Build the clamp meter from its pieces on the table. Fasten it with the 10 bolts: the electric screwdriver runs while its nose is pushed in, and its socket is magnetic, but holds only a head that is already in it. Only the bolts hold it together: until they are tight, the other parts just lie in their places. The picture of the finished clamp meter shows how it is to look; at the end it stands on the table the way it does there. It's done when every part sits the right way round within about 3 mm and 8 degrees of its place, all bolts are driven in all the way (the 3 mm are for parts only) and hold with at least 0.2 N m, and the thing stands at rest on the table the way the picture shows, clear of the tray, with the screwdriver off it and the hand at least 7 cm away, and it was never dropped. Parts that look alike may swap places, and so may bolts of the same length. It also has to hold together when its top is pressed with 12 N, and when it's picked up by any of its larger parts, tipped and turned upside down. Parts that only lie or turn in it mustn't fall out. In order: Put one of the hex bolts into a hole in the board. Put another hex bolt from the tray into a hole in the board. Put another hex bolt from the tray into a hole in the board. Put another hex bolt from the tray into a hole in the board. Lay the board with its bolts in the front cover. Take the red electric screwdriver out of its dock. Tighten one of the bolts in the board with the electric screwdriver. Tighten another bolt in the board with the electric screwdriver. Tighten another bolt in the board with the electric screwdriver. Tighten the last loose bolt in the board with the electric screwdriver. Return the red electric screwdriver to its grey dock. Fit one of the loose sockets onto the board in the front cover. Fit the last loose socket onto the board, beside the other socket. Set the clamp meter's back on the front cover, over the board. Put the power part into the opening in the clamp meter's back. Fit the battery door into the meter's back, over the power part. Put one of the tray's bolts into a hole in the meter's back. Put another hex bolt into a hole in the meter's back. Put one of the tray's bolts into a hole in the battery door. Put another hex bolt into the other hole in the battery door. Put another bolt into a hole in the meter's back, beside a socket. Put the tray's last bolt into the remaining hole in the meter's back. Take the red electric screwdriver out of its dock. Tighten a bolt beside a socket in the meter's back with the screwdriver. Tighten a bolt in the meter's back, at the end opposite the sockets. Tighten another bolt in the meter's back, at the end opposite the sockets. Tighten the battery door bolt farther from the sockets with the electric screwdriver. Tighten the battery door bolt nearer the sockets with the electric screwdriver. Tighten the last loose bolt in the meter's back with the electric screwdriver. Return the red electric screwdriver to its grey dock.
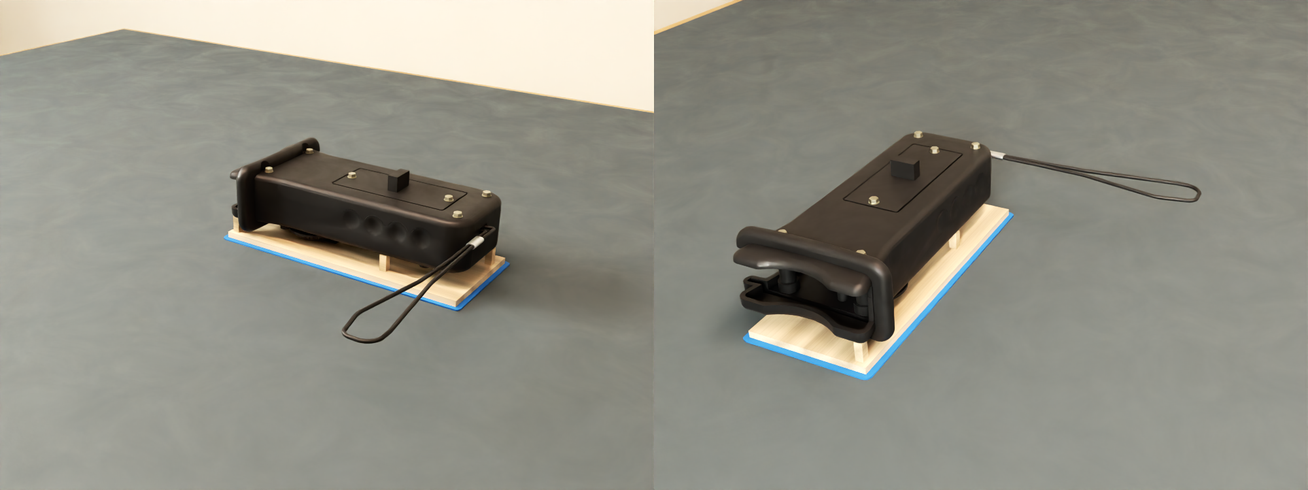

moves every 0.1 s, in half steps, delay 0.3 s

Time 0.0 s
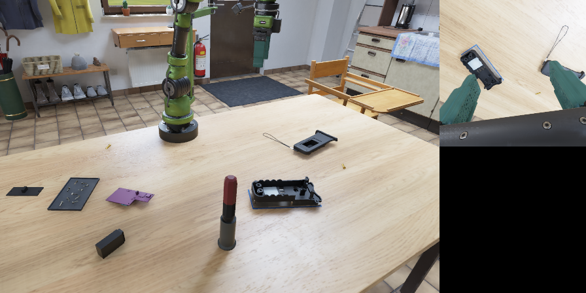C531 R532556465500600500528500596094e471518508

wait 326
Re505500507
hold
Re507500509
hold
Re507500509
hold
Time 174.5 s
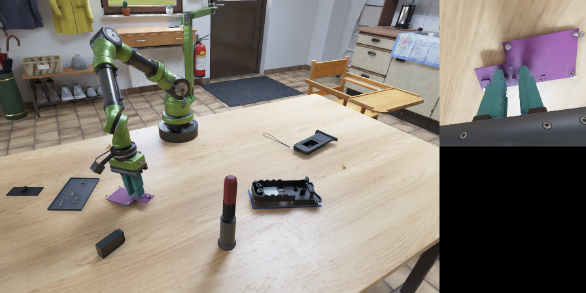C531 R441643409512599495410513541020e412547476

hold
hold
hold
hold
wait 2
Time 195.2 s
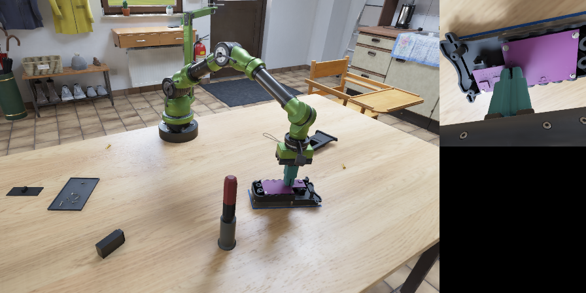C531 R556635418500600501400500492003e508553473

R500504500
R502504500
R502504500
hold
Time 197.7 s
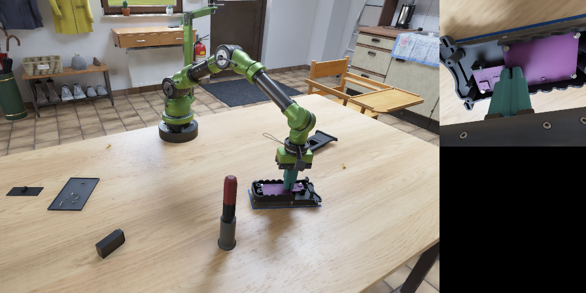C531 R557639418500600501400500492003e508554472

R502502500
R504502497
hold
R501502496
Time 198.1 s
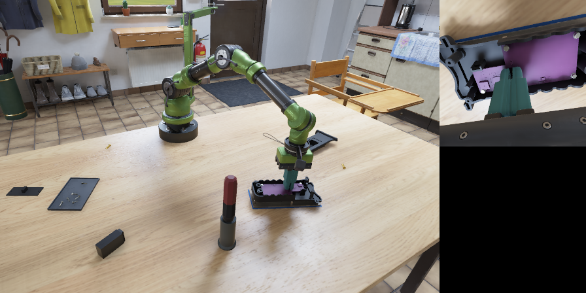C531 R557639418500600501400500492003e508554472

hold
R500502498
R502504498
hold
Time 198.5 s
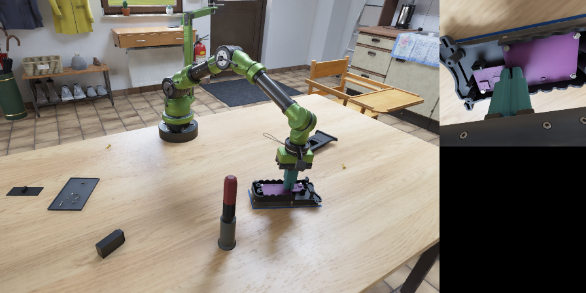C531 R557639418499600501400499492003e509555472

R500508498
R500510498
hold
hold
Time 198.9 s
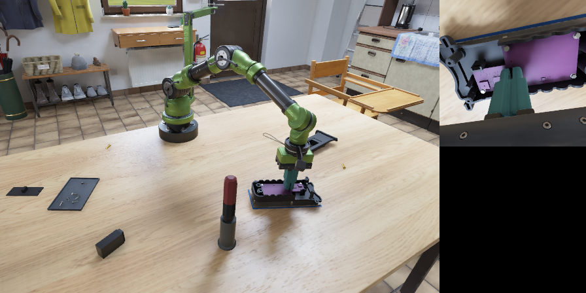C531 R557639418500600501400500492003e509555472

R500500498
hold
hold
hold
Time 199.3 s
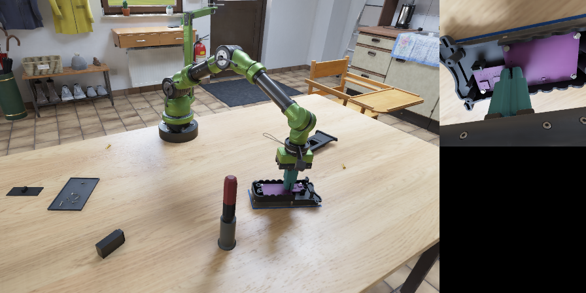C531 R557639418500600501400500492003e508554472

hold
hold
hold
hold
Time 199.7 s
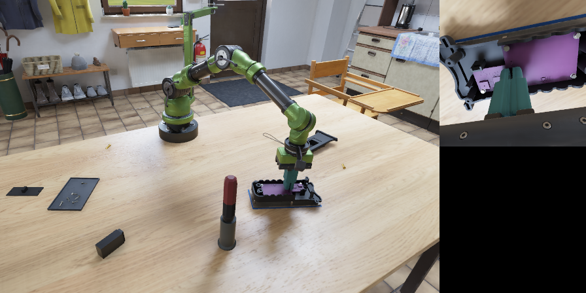C531 R557639418500600501400500492003e508554472

hold
hold
hold
hold
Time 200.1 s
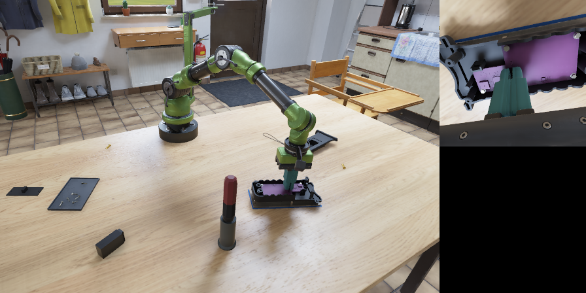C531 R557639418500600501400500492003e508554472

hold
hold
R502500498
hold
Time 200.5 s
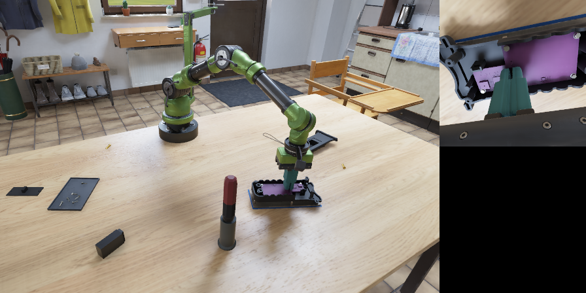C531 R557639418500600501400500492003e508554472

R501500496
R499500496
hold
R500500498
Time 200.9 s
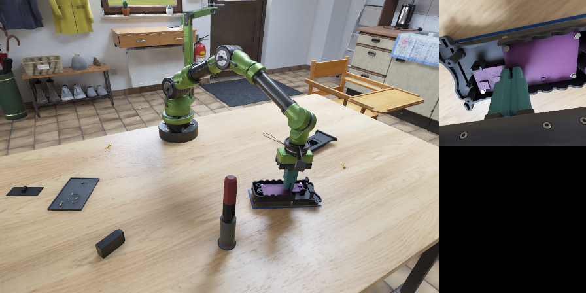C531 R557639418500600501400500492003e508555472

hold
R502500500
R502500498
hold
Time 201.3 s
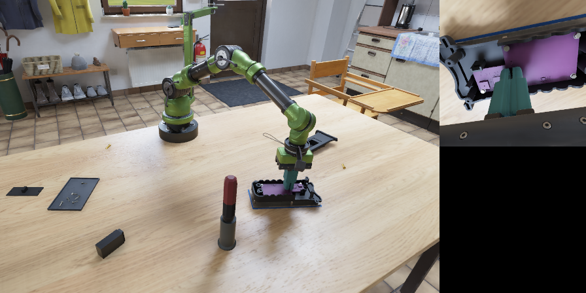C531 R557639418500600501400500492003e508555472

hold
R500500498
hold
hold
R502502500
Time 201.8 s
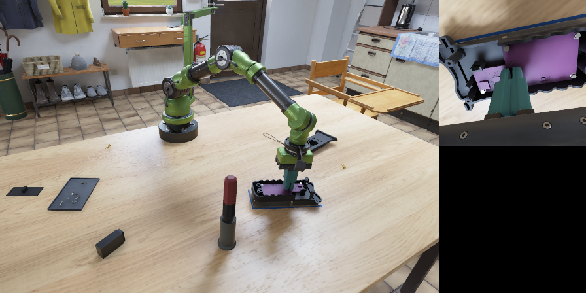C531 R557639418500600501400500492003e508555472

R502504500
R502506500
R502508500
hold
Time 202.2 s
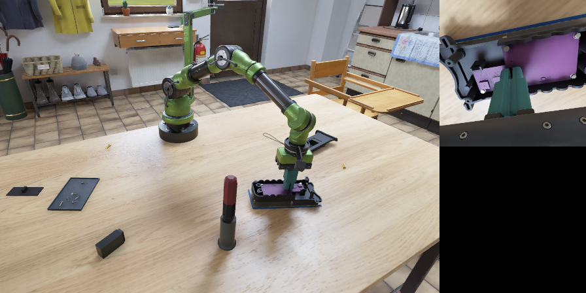C531 R557639418500600501400500492003e508554472

hold
hold
hold
hold
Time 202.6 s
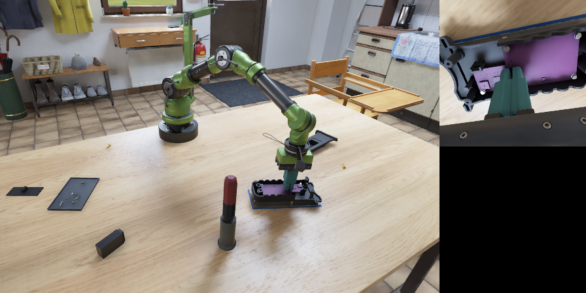C531 R557640418500600501400500492003e509555472

R502504500500500498514
R502504500500500498511
R502502500
hold
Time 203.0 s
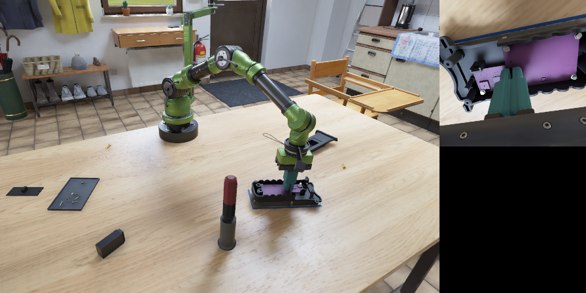C531 R557640418500600501400500492003e509555472

hold
hold
hold
R500500500
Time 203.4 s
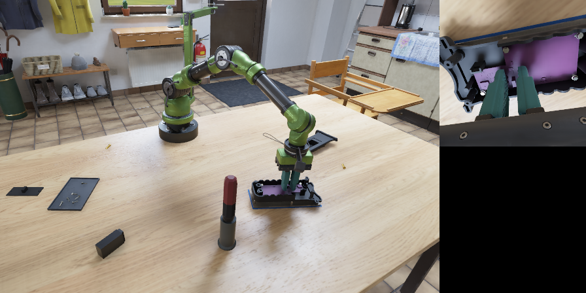C531 R557640418500600501400500492014e508555472

hold
hold
hold
hold
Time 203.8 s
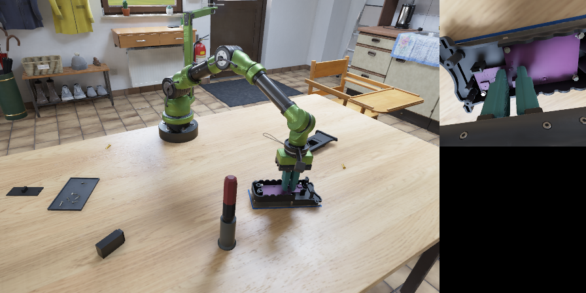C531 R557640418500600501400501492014e508555472

hold
hold
hold
hold
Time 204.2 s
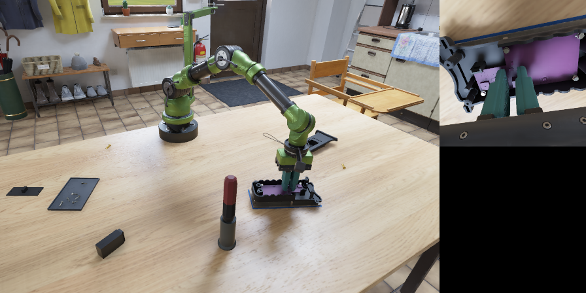C531 R557640418500600501400501492014e508555472

hold
hold
hold
hold
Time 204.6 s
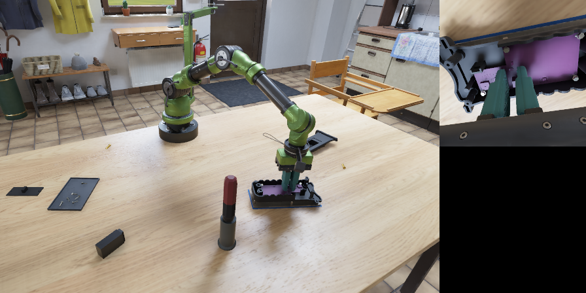C531 R557640418500600501400501492014e508555472

hold
hold
hold
hold
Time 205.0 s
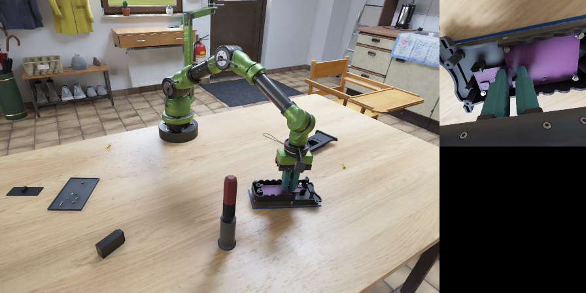C531 R557640418500600501400501492014e508555472

hold
hold
hold
hold
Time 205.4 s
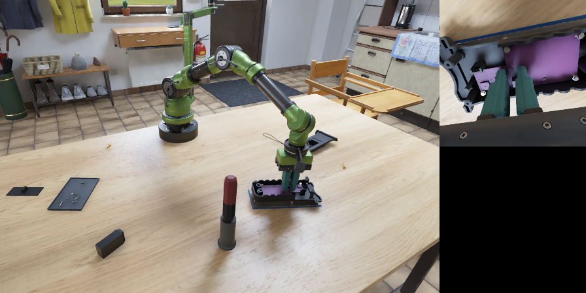C531 R557640418500600501400501492014e508555472

hold
hold
hold
hold
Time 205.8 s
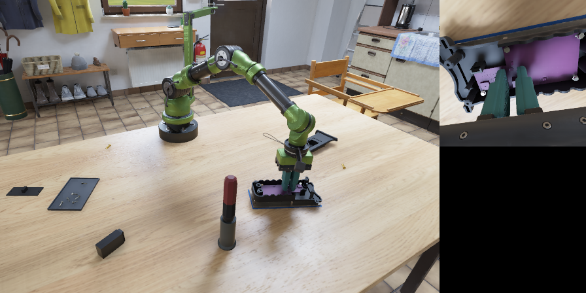C531 R557640418500600501400501492014e508555472

hold
hold
hold
hold
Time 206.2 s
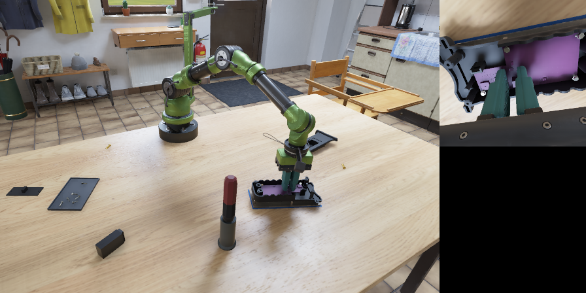C531 R557640418500600501400501492014e508555472

hold
hold
hold
hold
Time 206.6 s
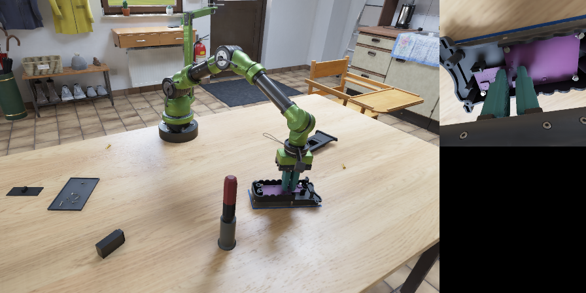C531 R557640418500600501400501492014e508555472

hold
hold
hold
hold
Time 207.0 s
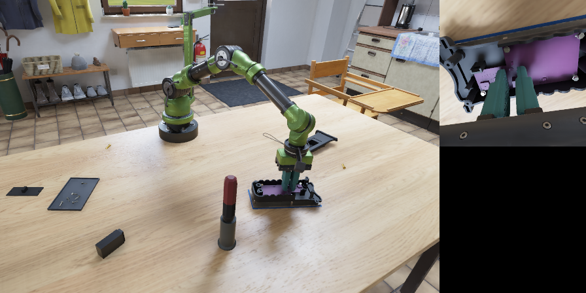C531 R557640418500600501400501492014e508555472

hold
hold
hold
hold
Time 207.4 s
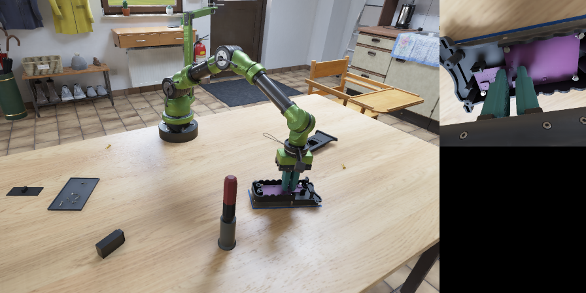C531 R557640418500600501400501492014e508555472

hold
hold
hold
hold
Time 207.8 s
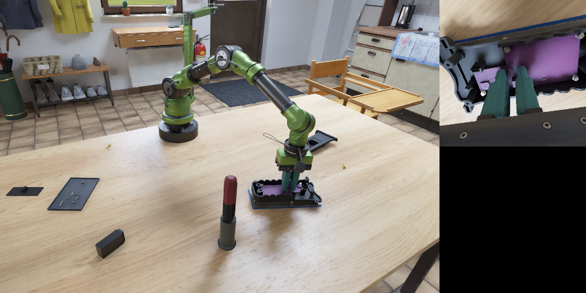C531 R557640418500600501400501492014e508555472

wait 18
R500490500
R498476500
R498468500
R498464500500500500540
R491460491498502500540
R478454477496508501540
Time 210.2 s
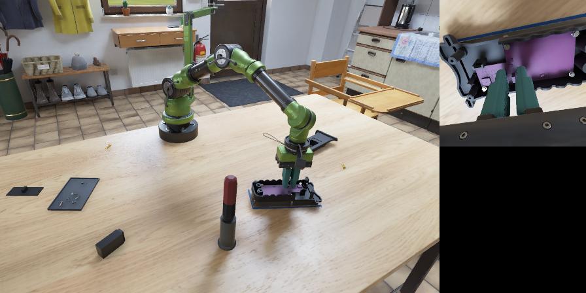C531 R557637418501600501400501492014e508554472

R462450462492512501540
R448444452488516500540
R439444445488520500540
R434446443486520500500
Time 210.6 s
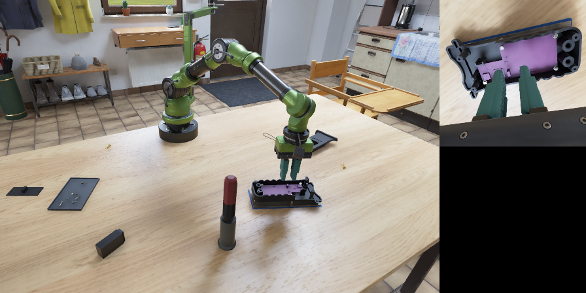C531 R553627415500600498400500496028e506550473

R432446444486520502500
R432444444486520502500
R431444446486520502500
R431442446486520504500
